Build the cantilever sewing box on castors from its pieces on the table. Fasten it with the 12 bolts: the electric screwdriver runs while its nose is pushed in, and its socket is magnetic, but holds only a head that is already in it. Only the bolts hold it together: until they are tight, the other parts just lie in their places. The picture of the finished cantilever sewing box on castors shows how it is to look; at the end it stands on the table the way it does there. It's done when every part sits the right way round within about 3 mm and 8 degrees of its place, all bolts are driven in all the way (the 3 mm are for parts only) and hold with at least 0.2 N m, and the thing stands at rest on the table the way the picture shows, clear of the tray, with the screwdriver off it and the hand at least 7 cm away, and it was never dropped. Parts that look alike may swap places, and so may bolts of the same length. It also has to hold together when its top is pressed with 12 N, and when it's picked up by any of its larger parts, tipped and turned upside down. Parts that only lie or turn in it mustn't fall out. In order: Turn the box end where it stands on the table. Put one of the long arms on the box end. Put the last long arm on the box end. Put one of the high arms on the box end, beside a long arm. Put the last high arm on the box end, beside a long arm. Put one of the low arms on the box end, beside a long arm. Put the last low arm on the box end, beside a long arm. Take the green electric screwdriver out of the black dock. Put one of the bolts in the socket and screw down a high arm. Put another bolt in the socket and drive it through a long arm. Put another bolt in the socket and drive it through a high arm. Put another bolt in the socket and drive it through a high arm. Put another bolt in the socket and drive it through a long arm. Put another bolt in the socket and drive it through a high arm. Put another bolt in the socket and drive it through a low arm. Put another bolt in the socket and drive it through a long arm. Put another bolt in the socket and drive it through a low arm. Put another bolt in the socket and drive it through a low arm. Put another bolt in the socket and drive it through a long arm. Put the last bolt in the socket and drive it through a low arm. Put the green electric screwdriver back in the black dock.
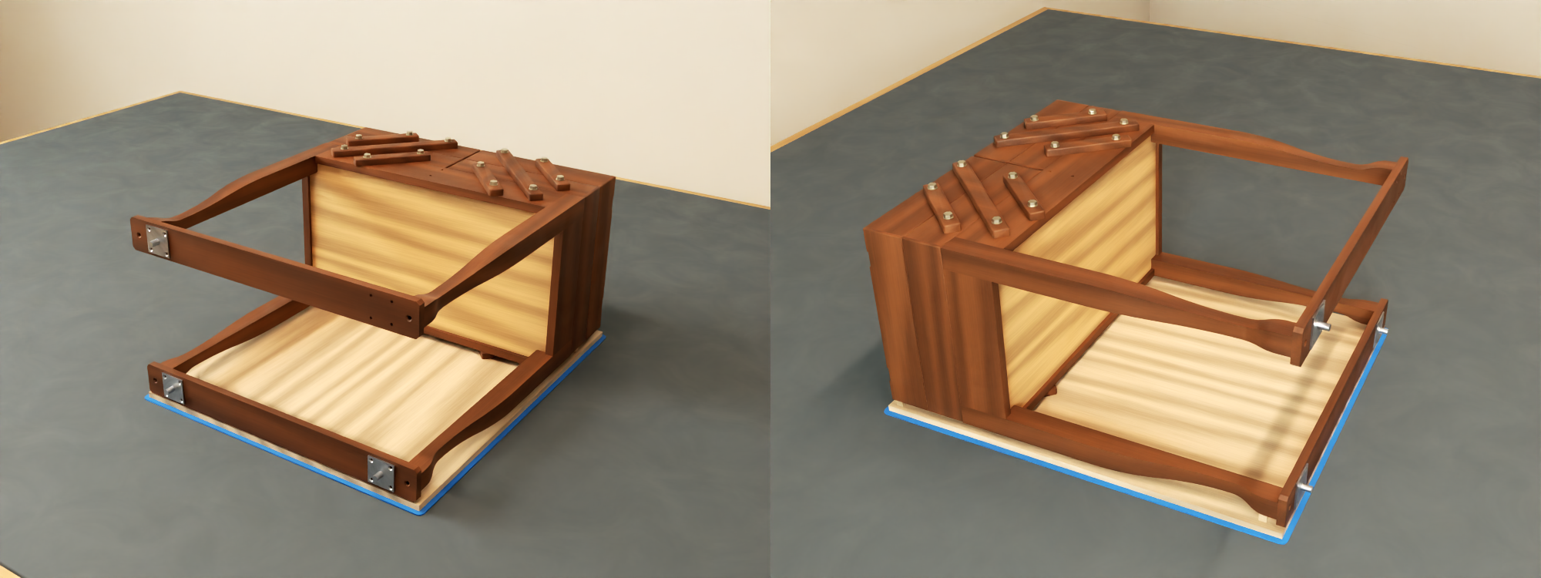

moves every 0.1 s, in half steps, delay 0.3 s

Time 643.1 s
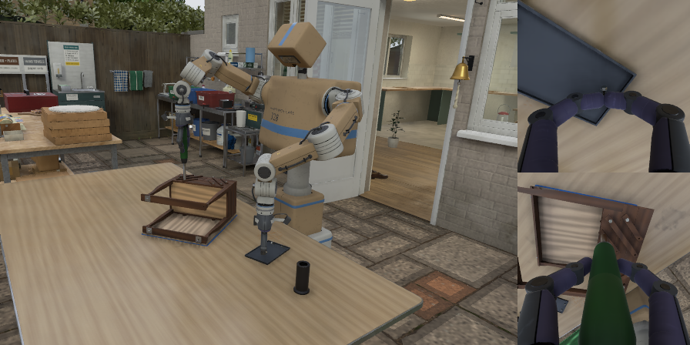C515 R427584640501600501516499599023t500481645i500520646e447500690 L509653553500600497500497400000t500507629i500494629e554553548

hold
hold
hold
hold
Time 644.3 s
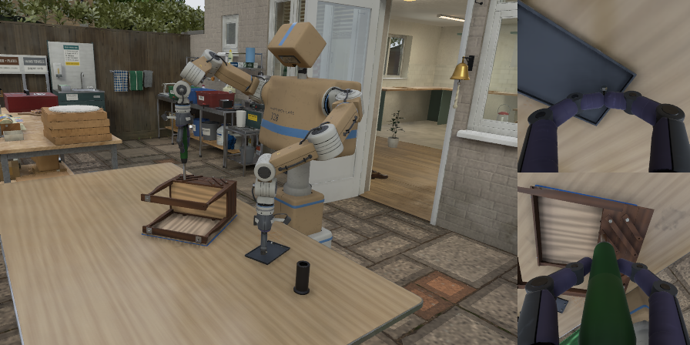C515 R427584640501600501516499599023t500481645i500520646e447500690 L509653553500600497499497400000t500507629i500494629e554553548

hold
hold
hold
hold
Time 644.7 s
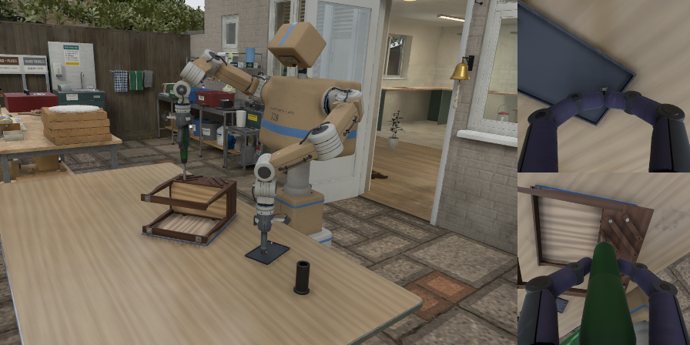C515 R427584640501600501516499599023t500481645i500520646e447500690 L509653553500600497500497400000t500507629i500494629e554553548

hold
hold
hold
hold
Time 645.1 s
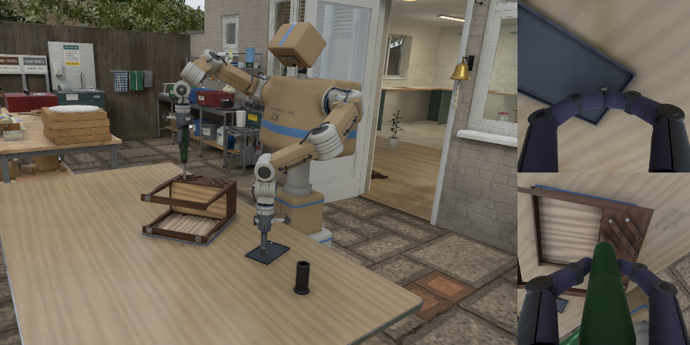C515 R427584640501600501516499599023t500481645i500520646e447500690 L509653553500600497500497400000t500507629i500494629e554553548

hold
hold
hold
hold
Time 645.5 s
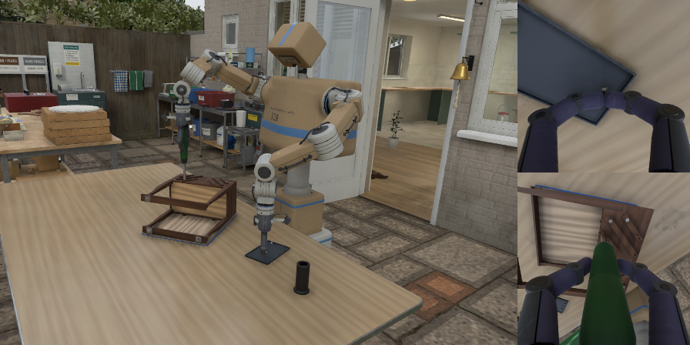C515 R427584640501600501516499599023t500481645i500520646e447500690 L509653553500600497499497400000t500507629i500494629e554553548

hold
Rt500527486
hold
hold
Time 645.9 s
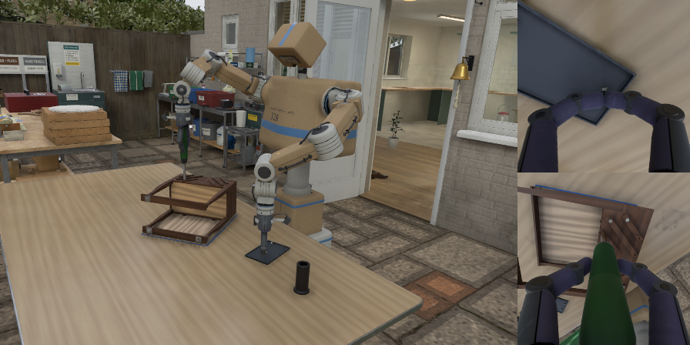C515 R427584640501600501516499599023t500481645i500520646e447500690 L509653553500600497499497400000t500507629i500494629e554553548

hold
hold
hold
hold
